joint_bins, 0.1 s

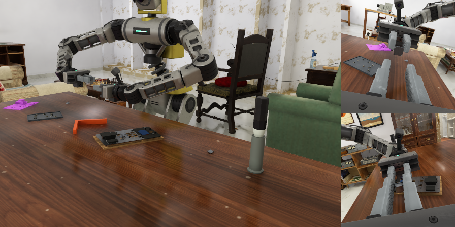R joints 63 50 -92 101 3 38 -121, 401 -15 947, 0 100 0, 100 0 -1, 16. L joints 54 52 -85 98 -5 44 -119, 399 45 924, 0 -100 0, -100 0 0, 25. Torso joints 390. Base. Camera 1199 1130 1194, -73 -63 -28, -66 75 2

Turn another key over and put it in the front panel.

128 128 128 128 128 128 128 25 128 128 128 128 128 128 128 57 128 128 128 128
